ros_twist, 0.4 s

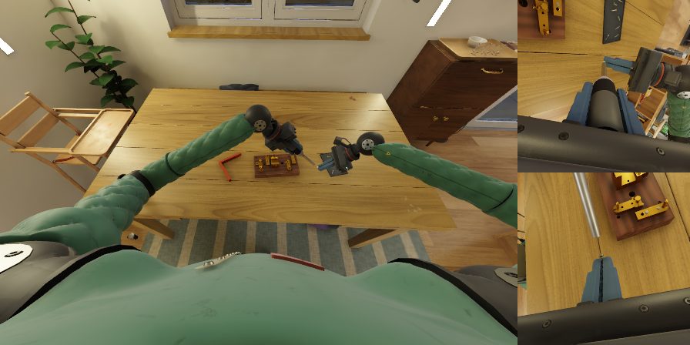R 580 -261 120, -1 62 -78, 100 0 0, 2. L 579 -125 239, 1 -71 -71, 0 -71 71, 31. Camera 131 -1 763, 54 3 -84, 4 -100 0

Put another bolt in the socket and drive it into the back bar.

right_twist: {linear: {x: 0.001, y: 0.001, z: 0.001}, angular: {x: 0.00, y: 0.00, z: 0.00}}
right_gripper: {position: 0.000}
left_twist: {linear: {x: 0.001, y: -0.007, z: -0.008}, angular: {x: 0.00, y: 0.00, z: 0.00}}
left_gripper: {position: 0.021}
